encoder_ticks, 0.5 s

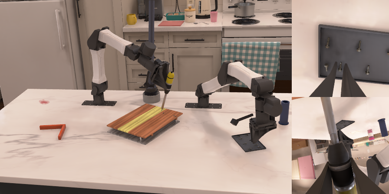R joints 65 3 107 8 91 0, 265 135 949, 39 79 -47, -90 44 0, 32. L joints -33 59 37 82 94 75, 490 541 791, -1 8 -100, -95 -30 -2, 11. Camera 2036 417 1634, -90 -20 -38, -19 98 -6
2787,2085,3260,2141,3081,2051,32,1675,2715,2469,2984,3118,2898,11

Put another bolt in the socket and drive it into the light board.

2788,2085,3264,2138,3081,2051,27,1671,2727,2447,3001,3128,2915,12
